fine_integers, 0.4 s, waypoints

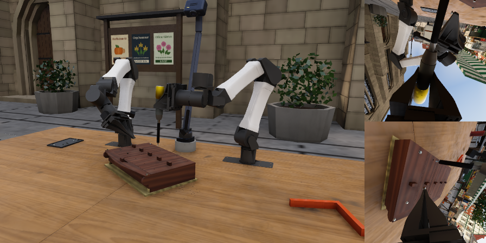R 259 -127 112, 20 73 -65, -15 68 72, 2. L 215 -32 231, -12 -99 4, 99 -11 4, 29. Camera 1119 433 368, -91 -37 -19, -38 93 1
25878,-12701,11186,-822,26497,11606,189,21509,-3186,23079,12825,10941,-12809,2903

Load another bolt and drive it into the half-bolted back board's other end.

22960,-9342,11302,-231,27639,13337,0,21508,-3184,23075,12815,10964,-12812,2433
